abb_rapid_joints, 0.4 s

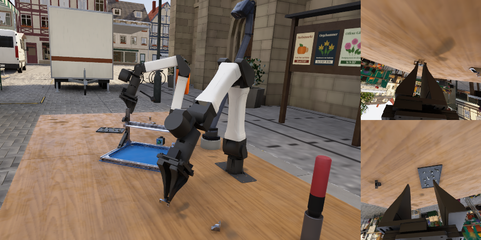R joints -23 -10 115 56 89 -3, 306 -403 116, 32 -11 -94, 33 94 0, 56. L joints -27 3 128 10 93 11, 400 472 38, 54 33 -77, -60 80 -8, 12. Camera 655 1112 408, -39 -90 -21, -92 39 5
T_ROB_R: MoveAbsJ [-23.0,-10.2,114.9,55.5,88.5,-3.5], vmax, fine, tool0;
T_ROB_R: g_MoveTo 56.2;
T_ROB_L: MoveAbsJ [-27.0,3.1,127.5,10.1,92.6,10.8], vmax, fine, tool0;
T_ROB_L: g_MoveTo 12.4;

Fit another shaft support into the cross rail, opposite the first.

T_ROB_L: MoveAbsJ [-24.3,7.6,117.9,22.1,87.5,22.4], vmax, fine, tool0;
T_ROB_L: g_MoveTo 7.4;
